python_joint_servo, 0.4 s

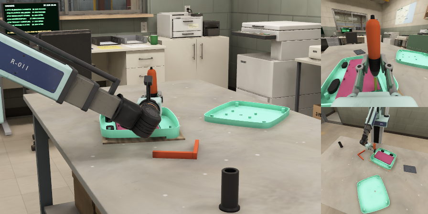R joints 5 60 54 54 108 -73 53, 647 149 149, 48 87 12, 87 -49 4, 29. Torso joints 675. Base. Camera 56 -1239 473, 40 89 -23, 91 -41 -1
arm.servo_j([0.092, 1.045, 0.054, 0.054, 1.878, -1.280, 0.931])
arm.gripper.move(0.029)
torso.move(0.675)
base.move(0.000, 0.000, 0.000)

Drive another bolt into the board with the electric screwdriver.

arm.servo_j([0.096, 1.043, 0.054, 0.054, 1.870, -1.277, 0.953])
arm.gripper.move(0.000)
